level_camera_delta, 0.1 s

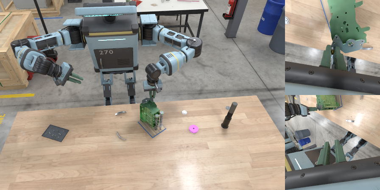R -348 781 867, 67 69 28, -57 71 -42, 13. L 58 983 934, 1 100 1, -99 1 -13, 9. Base. Camera 1191, 0 72 69, 100 0 0

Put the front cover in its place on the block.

R500500500500500500500 L500507501500500500491
